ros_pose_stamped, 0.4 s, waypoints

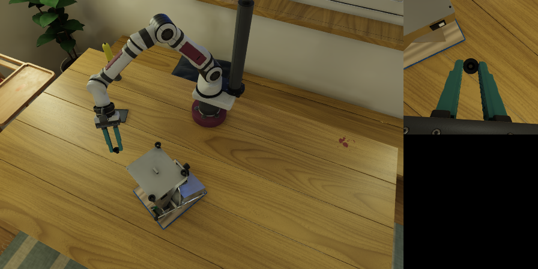R 430 -194 193, 38 27 -89, 57 -82 0, 23. Camera 768 315 1054, -51 -23 -83, -41 91 -1
pose: {position: {x: 0.4304, y: -0.1942, z: 0.1929}, orientation: {x: -0.926, y: -0.292, z: -0.228, w: 0.074}}
gripper: {position: 0.0226}

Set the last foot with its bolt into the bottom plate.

pose: {position: {x: 0.4587, y: -0.1393, z: 0.2259}, orientation: {x: -0.915, y: -0.325, z: -0.225, w: 0.084}}
gripper: {position: 0.0000}
